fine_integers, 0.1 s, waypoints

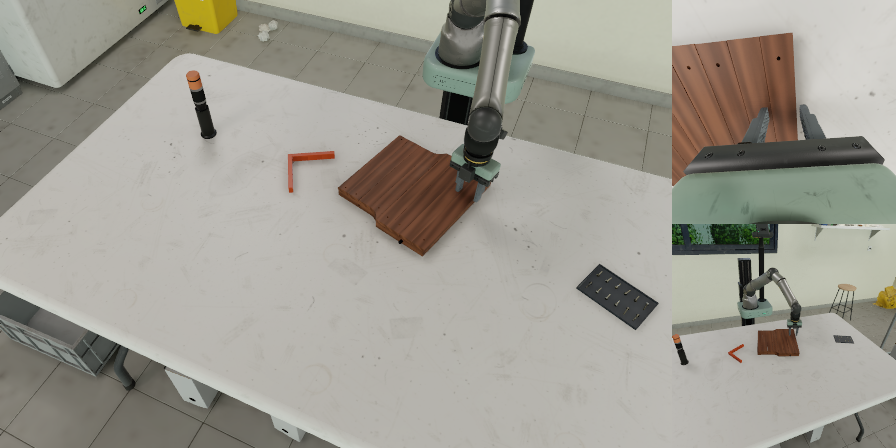R 636 201 803, -1 -1 -100, 29 96 -1, 44. Base. Camera 1634 326 1849, -56 -29 -77, -42 91 -3
63580,20053,80339,-4591,-31007,135,4430,0,0,0

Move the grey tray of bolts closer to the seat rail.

64289,20345,82641,-4518,-31159,58,4429,-2,19,-1
